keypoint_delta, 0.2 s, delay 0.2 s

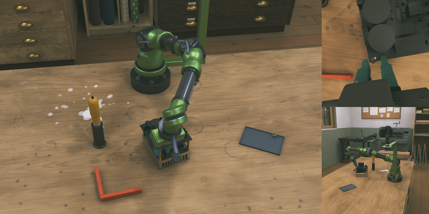R 5 957 886, -16 94 31, 90 1 44, 24. Camera 1070, 0 66 75, 100 0 0

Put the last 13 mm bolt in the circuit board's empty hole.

R502470496500500500500500499
